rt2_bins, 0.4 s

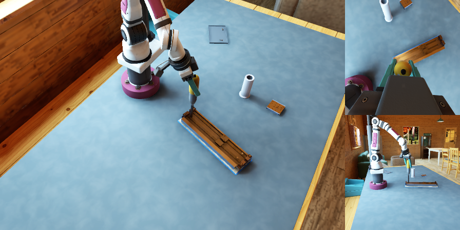R 300 -46 198, 28 26 -92, 68 -73 0, 34. Camera 606 -670 946, -33 51 -80, 84 55 0

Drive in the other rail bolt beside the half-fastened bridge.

0 128 128 126 128 128 128 177
